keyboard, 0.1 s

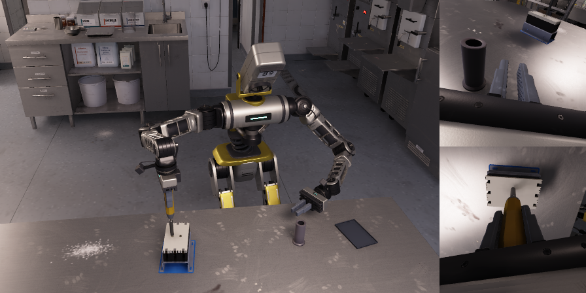R -175 849 1134, 0 100 -1, -30 1 95, 28. L 300 1016 1290, -80 15 -59, -59 0 80, 15. Base. Camera 1864, 0 49 87, 100 0 0

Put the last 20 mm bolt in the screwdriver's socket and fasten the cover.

R> f1 x28
